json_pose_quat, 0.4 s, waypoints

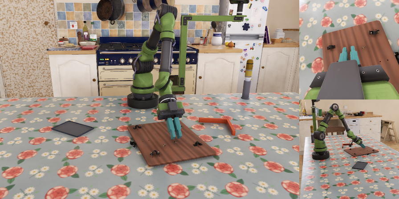R 472 89 41, 71 12 -69, 16 -99 0, 13. Camera 1259 -83 433, -95 9 -31, 9 100 1
{"arm": {"position": [0.472, 0.089, 0.041], "rotation": [0.034, -0.917, -0.074, -0.391], "gripper": 0.013}}

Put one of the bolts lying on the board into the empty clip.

{"arm": {"position": [0.470, 0.087, 0.027], "rotation": [0.036, -0.892, -0.074, -0.444]}}
